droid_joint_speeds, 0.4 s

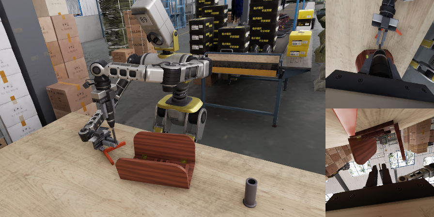R joints 35 25 -38 61 -49 74 -99, 490 -56 869, -2 100 0, -100 -2 0, 14. L joints 99 -1 -83 61 -85 100 -26, 489 -47 1038, 0 -1 -100, -100 -2 0, 38. Torso joints 390. Base. Camera 1087 664 1462, -74 -52 -43, -53 84 -10

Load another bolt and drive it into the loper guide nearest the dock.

[0.00, 0.01, 0.01, 0.01, 0.00, 0.01, 0.00, 0.88, 0.01, 0.00, 0.01, -0.01, 0.00, 0.01, 0.00, 1.00, 0.000, 0.000, 0.000, 0.000]
